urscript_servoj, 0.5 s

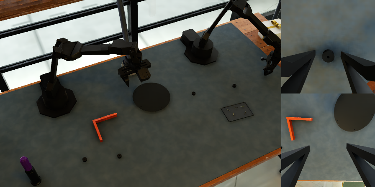R joints 55 18 60 -4 101 51, 329 -113 256, 7 -2 -100, -6 100 -2, 66. L joints -39 20 104 0 56 0, 377 725 15, 0 0 -100, -63 78 0, 46. Camera 1222 -504 1310, -59 28 -76, 43 90 0
servoj([0.9552, 0.3070, 1.0515, -0.0666, 1.7557, 0.8849]) # right
rq_move(0) # right
servoj([-0.6768, 0.3565, 1.8149, -0.0024, 0.9756, -0.0009]) # left
rq_move(77) # left

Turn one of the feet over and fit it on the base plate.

servoj([-0.6784, 0.3590, 1.8214, -0.0004, 0.9637, -0.0009]) # left
rq_move(133) # left
